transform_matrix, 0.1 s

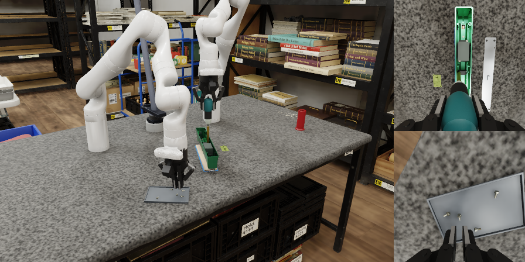R 594 -248 51, -6 8 -99, -81 -59 0, 9. L 401 31 228, 0 1 -100, -47 -88 -1, 37. Camera 1412 -773 628, -75 55 -37, 59 81 1
right matrix: 0.582 -0.811 -0.060 0.594 -0.807 -0.585 0.084 -0.248 -0.103 0.000 -0.995 0.051; gripper: 0.009
left matrix: 0.884 -0.467 0.003 0.401 -0.467 -0.884 0.007 0.031 -0.001 -0.008 -1.000 0.228; gripper: 0.037

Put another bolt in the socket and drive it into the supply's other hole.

right matrix: 0.596 -0.801 -0.062 0.594 -0.796 -0.599 0.083 -0.248 -0.103 0.000 -0.995 0.047
left matrix: 0.884 -0.467 0.001 0.400 -0.467 -0.884 0.005 0.031 -0.001 -0.005 -1.000 0.226; gripper: 0.027
